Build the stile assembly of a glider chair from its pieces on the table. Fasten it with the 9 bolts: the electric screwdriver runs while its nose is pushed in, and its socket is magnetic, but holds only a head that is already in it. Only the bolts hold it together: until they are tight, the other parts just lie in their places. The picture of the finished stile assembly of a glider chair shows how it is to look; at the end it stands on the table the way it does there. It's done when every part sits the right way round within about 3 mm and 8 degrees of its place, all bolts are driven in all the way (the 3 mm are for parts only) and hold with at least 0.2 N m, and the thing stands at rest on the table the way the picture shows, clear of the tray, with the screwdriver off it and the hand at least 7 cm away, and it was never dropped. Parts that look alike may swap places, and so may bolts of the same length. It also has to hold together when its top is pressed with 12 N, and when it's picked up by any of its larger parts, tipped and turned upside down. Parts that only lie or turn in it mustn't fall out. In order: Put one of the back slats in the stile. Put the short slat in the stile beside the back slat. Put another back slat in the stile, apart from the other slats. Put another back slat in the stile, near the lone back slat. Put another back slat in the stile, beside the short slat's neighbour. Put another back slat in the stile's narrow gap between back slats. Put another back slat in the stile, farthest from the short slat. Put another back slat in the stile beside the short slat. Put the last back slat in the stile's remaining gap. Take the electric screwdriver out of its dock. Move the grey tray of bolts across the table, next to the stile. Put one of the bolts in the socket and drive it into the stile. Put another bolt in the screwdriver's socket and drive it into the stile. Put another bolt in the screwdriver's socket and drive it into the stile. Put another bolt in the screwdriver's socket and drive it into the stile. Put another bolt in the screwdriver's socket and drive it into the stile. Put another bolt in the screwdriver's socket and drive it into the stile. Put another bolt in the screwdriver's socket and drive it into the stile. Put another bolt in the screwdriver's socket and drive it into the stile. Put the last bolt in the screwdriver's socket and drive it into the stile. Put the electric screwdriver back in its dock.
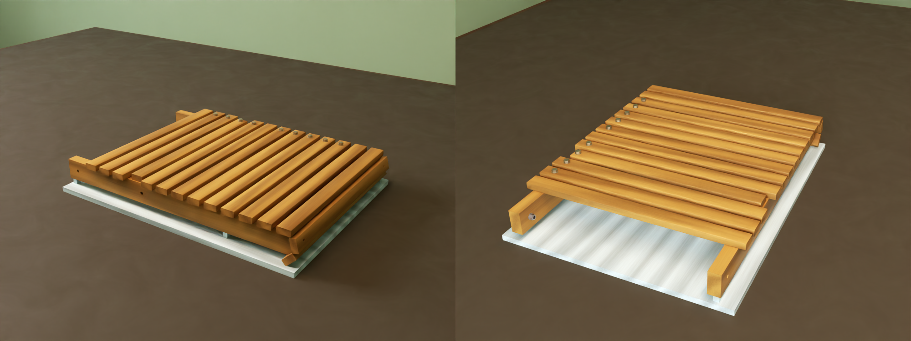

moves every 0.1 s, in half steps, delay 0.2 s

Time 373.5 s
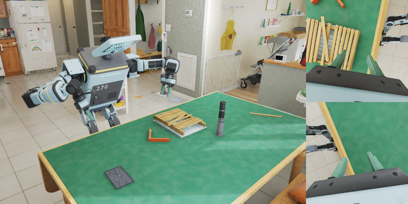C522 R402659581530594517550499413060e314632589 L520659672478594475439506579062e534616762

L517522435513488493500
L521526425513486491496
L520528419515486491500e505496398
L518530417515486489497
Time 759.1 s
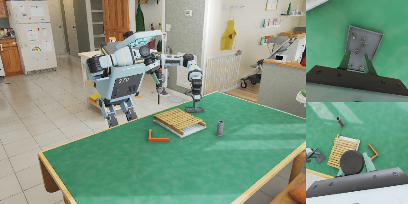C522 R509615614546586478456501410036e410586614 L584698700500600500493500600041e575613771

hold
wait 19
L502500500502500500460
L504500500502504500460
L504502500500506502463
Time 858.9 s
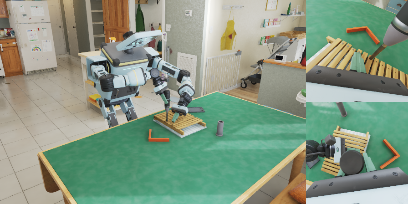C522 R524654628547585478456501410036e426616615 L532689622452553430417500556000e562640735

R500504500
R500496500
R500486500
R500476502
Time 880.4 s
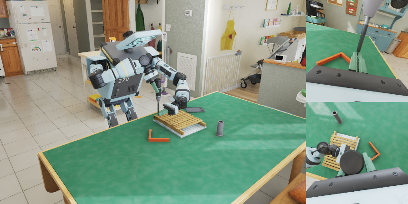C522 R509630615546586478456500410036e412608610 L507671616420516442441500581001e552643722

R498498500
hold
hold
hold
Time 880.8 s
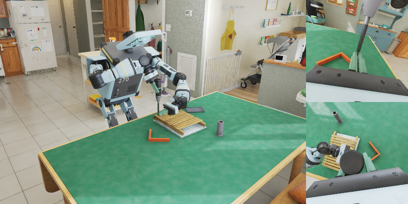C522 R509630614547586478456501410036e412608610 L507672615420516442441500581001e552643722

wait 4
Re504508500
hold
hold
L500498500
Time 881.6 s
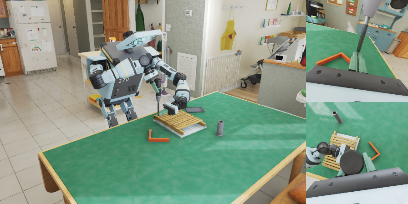C522 R509630614546586478456501410036e413610610 L507672616420516442441500581001e552643722

hold
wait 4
R500500500500506500500
R498498500500514500500
R498498500500524500500
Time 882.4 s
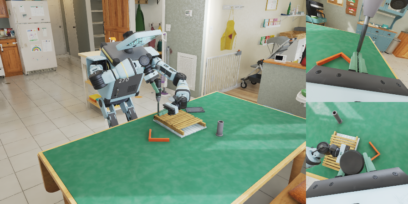C522 R509630614547586478456501410036e413609610 L507672615420516442441500581001e552643722

R498498500500530500500
R500500500500534500500
R498500498500536500500
R498500498500536500500
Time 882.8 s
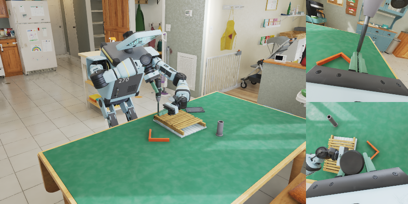C522 R508630614542586469440501420036e416608611 L507672615420516442441500581001e552643722

R498498498500536500500
R498498500500536500500
R498498500500538500500
R498500500500536500500e525482512
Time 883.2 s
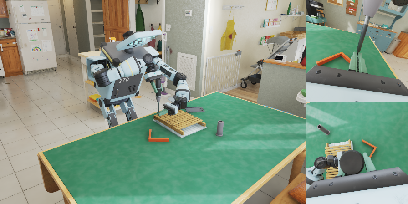C522 R508630614533586461423501437036e420606612 L507672615420516442441500581002e552643722

R498500498500536500500e521470512
R496498498500536500500e519464513
R496500500500536500500e521466516 Le502500500
R498494500498536500500e521460518
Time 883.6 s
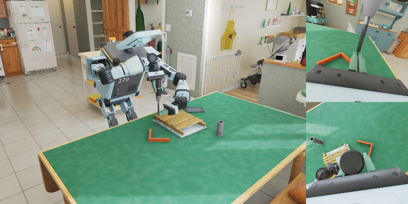C522 R508631613519586453407501464036e427601616 L507672615420516442441500581001e552643722

R498506502500536500500e523472518 Le504506502
R498492500498536498500e523462520
R496502502500536500500e523472520
R498490500498534500500e520466522
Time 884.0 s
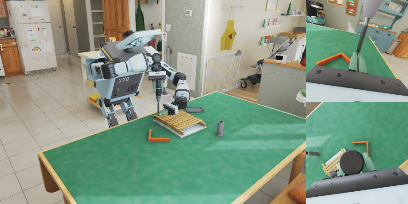C522 R507630613507586449401501487036e430595619 L507671615420515441441501581002e552642722

R498502500498528500500e519474519
R500496500498516500500
R500498500498506500500
hold
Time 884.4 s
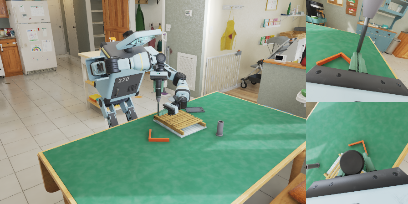C522 R507631613494586449401501513036e435588623 L507672615420515442441500581001e552643722

hold
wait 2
R500496500 L500502502500500500514
L500502502500500500512
hold
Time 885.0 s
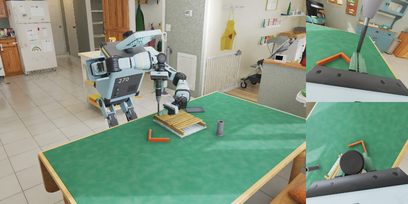C522 R507631613493586449401501514036e435588623 L507671615420516442441500581001e552642722

L500498500
hold
R500494502e498488504
R500486500 L504500502
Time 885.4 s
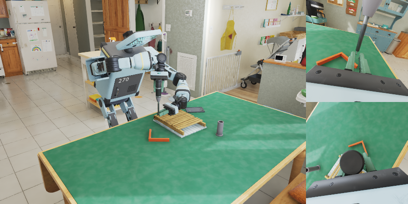C522 R507630613493586449401501514036e435588623 L507672616420516442441500581013e552643722

R500478500e495476508 L511500509
R500474504502494500500 L523500514502496496497
R505480510504484500500 L539506521509490491507
R511490517506470500500 L552514526517484485497
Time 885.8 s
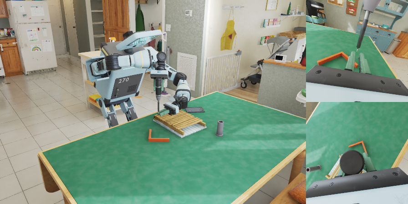C522 R507627613494586449401501514036e435585624 L509672617421516441441500580012e553643723

R520504526508452501500 L562526529524474478500
R526516532508436501500e479508484 L564538531528468474492
R529524538508426501500 L560542528526468474500
R529526540504422500500 L551540522522474478500
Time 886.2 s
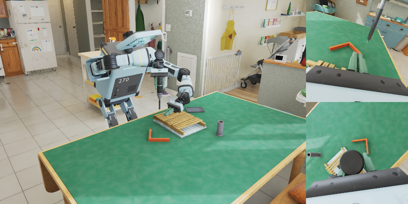C522 R510627617507588454401500485036e432584623 L520676622434534433429498570000e561636731

R531530542500420496500 L533536512515482485500
R529532540496422494500 L516532507509490491500
R525534536494432494500 L504526502504496496500
R522532530494446494500 L498516498
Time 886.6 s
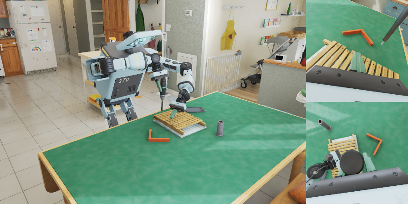C522 R517635627535588469431502428036e426591617 L529685627452553430417500556000e566623734

R515532519494464496500
R507528509496480496500
R504520504 L500500500
R500512500500498500500
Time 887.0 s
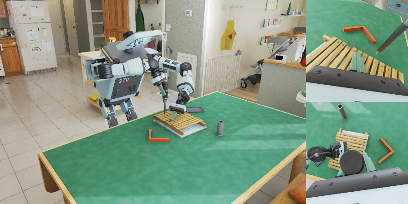C522 R521641631546586477454500411036e424596615 L529687626453553430417500556000e565625734

R500504500
hold
hold
hold
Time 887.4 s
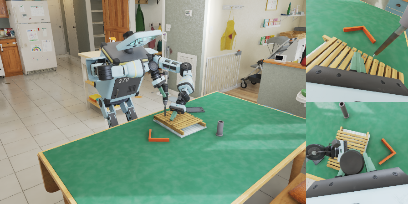C522 R521644631547586478456501410036e424598615 L529687626453553430417500556000e565625734

hold
hold
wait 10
R500502502
R500508502 L500504502
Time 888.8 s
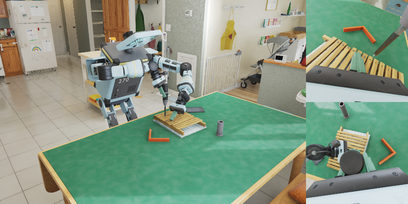C522 R521644631546586478456501410036e424598615 L529687626453553430417500556000e565625734

R500514502 L500506502
R500518500 L500508500
R500518500 L498506500
R502512500
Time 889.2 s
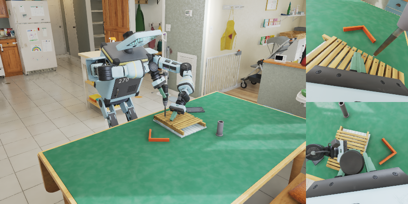C522 R521646632546586478456501410036e424600615 L529688627453553430417500556000e565626734

R502504500
R500500500
hold
hold
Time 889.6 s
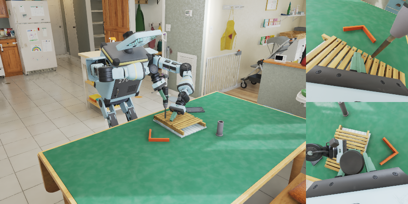C522 R521649631546586478456501410036e424601615 L529689626453553430417500556000e565626734

hold
hold
hold
hold
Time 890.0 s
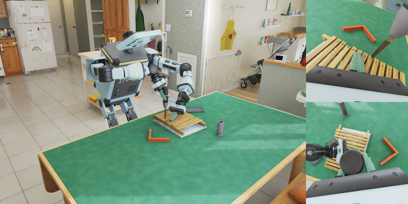C522 R521649631546586478456501410036e424601615 L529689626452553430417500556000e565626734

hold
hold
hold
hold
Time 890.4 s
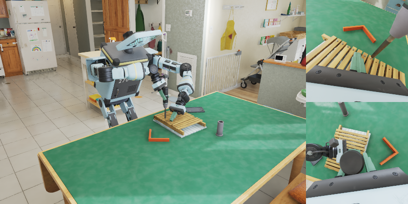C522 R521649631546586478456501410036e424601615 L529689626452553430417500556000e565626734

hold
hold
R500500500
hold
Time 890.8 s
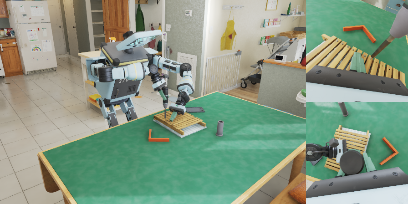C522 R521649631546586478456501410036e424601615 L529689626452553430417500556000e565626734

hold
R500500502
hold
R498498502
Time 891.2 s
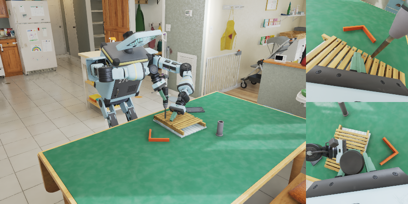C522 R521649631546586478456501410036e424601615 L529689626452553430417500556000e565626734

R498498500
R498498498
R500500498
hold
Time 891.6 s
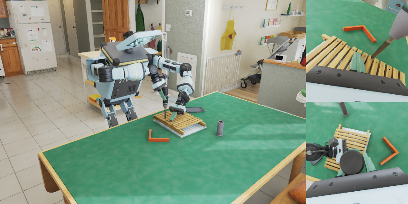C522 R521650632546586478456501410036e424601615 L529689627452553430417500556000e565626734

R502500498
R504498500
R502498502
R500498504
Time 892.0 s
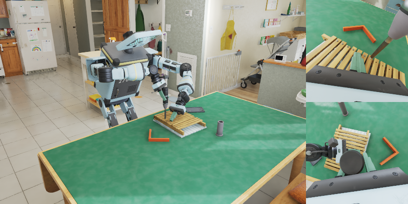C522 R521650631547586478456501410036e424601615 L529689627452553430417500556000e565626734

R498500504
hold
hold
R498498500
